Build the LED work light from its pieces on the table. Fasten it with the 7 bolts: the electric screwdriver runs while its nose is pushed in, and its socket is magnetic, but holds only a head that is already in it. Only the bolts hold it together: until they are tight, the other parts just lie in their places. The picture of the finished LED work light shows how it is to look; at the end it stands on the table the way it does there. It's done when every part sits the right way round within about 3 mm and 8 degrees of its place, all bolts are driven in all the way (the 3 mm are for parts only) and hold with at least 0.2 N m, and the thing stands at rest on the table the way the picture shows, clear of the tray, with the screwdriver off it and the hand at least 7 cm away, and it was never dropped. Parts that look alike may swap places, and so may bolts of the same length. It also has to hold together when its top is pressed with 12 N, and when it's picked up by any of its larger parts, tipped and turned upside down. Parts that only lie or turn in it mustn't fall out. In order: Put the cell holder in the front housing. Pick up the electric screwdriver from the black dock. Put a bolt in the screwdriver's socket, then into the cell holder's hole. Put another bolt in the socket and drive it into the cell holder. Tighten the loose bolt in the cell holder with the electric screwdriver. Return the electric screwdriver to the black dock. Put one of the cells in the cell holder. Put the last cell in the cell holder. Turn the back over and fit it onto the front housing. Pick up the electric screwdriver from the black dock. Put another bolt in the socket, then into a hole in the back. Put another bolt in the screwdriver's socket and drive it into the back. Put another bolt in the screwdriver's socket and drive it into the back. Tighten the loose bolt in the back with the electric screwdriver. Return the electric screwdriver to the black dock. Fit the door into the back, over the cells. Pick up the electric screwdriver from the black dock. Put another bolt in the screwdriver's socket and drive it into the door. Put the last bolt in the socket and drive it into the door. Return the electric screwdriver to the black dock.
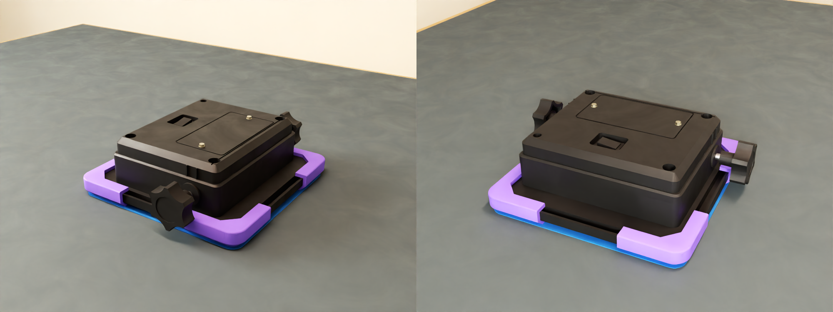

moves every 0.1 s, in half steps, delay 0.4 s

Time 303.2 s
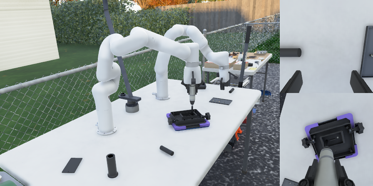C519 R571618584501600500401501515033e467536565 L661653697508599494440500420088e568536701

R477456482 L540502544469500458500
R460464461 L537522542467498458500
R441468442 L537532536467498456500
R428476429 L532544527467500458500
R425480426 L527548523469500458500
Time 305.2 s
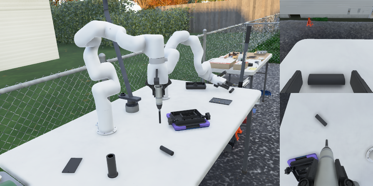C519 R514598527501600499401501514033e427531591 L680659715576534444441500420088e582549728

R418494420
R418496420
R421498421
R418498418
R421500421500498500500
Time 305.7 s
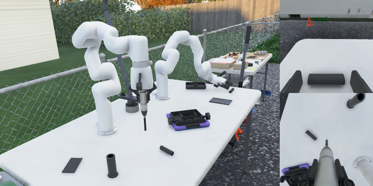C519 R494597506501600499401501514033e427531590 L680659715576534444441500420088e582549728

R421502421
R423504420
R434506434
R446506444
R462504462
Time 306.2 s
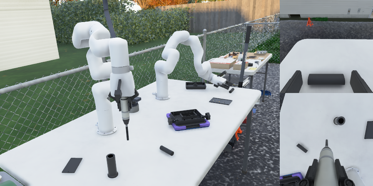C519 R473597485501600499401501513033e430529583 L680659715576534444441500420088e582549728

R478502478
R493498492
hold
hold
hold
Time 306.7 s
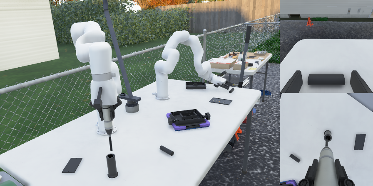C519 R457599469501600499401501513033e433528573 L680658715576534444441500420088e582549728

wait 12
L500504500
L498510501
L499520503
L499528503
L499528503
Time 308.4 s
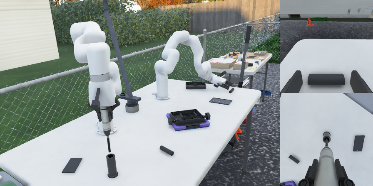C519 R456599468501600499401501513033e433528573 L680659715576534444441500420088e582549728

L500520500
L503510501
L499508498
hold
hold
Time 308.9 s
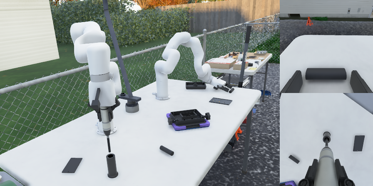C519 R456599468501600499401501513033e433528573 L680664716576534444441500420088e585552729

hold
L499502498499500498460
L499502498499500498460
L499502498497500499460
L499502498497500499460
L500502500499500498490
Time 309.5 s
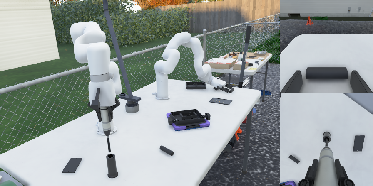C519 R456599468501600499401501513033e433528573 L680665716575535444441500420088e586553729

L500502500499500498460
L500502500499500498460
L500500500500500500460
L500500500500500500460
L500500500500500500460
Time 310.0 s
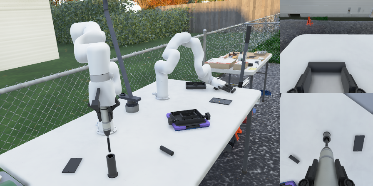C519 R456599468501600499401501513033e433528573 L680665716575535444441500420054e586553729

L500500500499500498465
hold
hold
hold
hold
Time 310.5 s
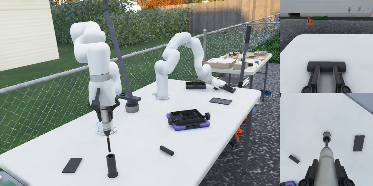C519 R456599468501600499401501513033e433528573 L680665716575535444441500420021e586553729

L500500500500500500540
L500500500500500500540
L500500500500500500540
L500500500500500500540
L500500500500500500540
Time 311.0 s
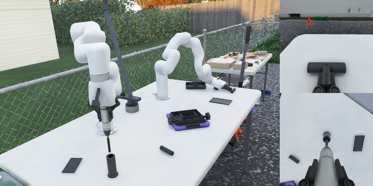C519 R456599468501600499401501513033e433528573 L680665716576535444441500420000e586553729

L500500500500500500540
L500500500500500500540
L500500500500500500540
L500500500500500500540
L500500500500500500536
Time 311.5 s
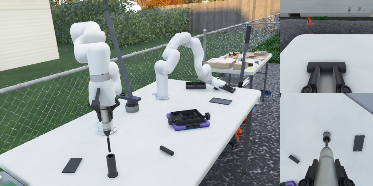C519 R456599468501600499401501513033e433528573 L680665716575535444441500420035e586553729

hold
hold
hold
hold
L500498500
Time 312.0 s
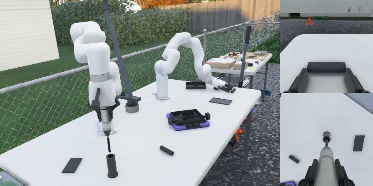C519 R456599468501600499401501513033e433528573 L680665716575535444441500420075e586553729

L500494500
L500490500
L500480500
L497470499
L500460500
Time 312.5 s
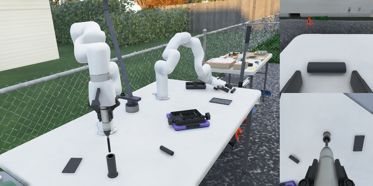C519 R456599468501600499401501513033e433528573 L680665716575535444441500420089e586553729

L500464500
L502474499
L501486497
L499494498
hold
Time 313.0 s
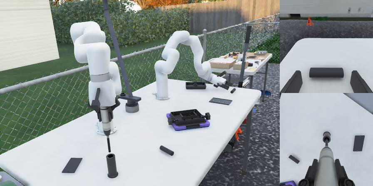C519 R456599468501600499401501513033e433528573 L680658716576535445441500419089e582549727

hold
hold
hold
hold
hold
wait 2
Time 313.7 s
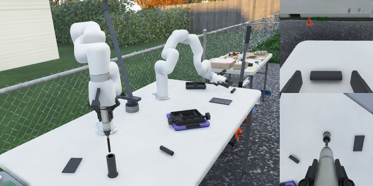C519 R456599468501600499401501513033e433528573 L680655715575535444441500420089e580547726

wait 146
L499498498501500504500
L497496497508500510500
L496492493515500518500
L492490488520502527500
L487490485527502535500
L484488484530500541500
L483488480531500542500
L482490477533500544500
L481492475533500544500
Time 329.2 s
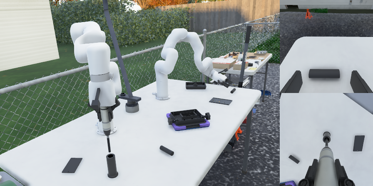C519 R456599468501600499401501513033e433528573 L678654714568551448440500420089e576542719

L480494471533500542500
L477496470533500542500
L472502461532502540500
L465510459532500540500
L462520462530500539500
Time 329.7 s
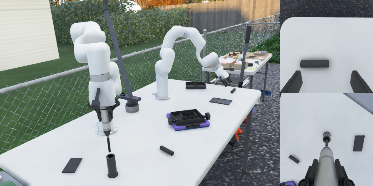C519 R456599468501600499401501513033e433528573 L674652709545582465440499420089e571538710

L467522463526500534500
L474520473519500525500
L482516478511500515500
L491510491507500508500
hold
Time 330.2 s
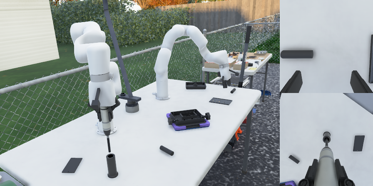C519 R456599468501600499401501513033e433528573 L667653700513599490440500420089e571537700

hold
hold
hold
hold
hold
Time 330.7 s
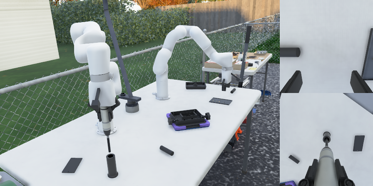C519 R456599468501600499401501513033e433528573 L663656695500600500440500420089e573539696

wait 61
L500500500500498500500
L501500502500494500500
L503500503500486500500
L506498504501476502500
L508498506501464504500
L511498509501454504500
L513498513501448504500
L512498511501444504500
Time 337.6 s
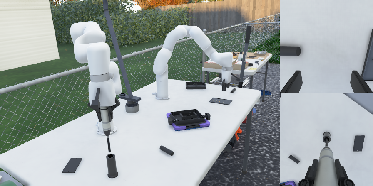C519 R456599468501600499401501513033e433528573 L663656696500600500444500417089e574539696

L513498508501444504500
L512500511499444504500
L513500513499444504500
L515498512499444504500
L513502508499446504500
